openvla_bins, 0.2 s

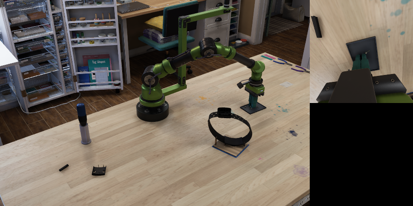R 516 9 1863, 2 86 51, 45 45 -77, 6. Camera 1757, -3 -86 -52

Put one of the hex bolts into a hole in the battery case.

128 123 125 128 128 128 0
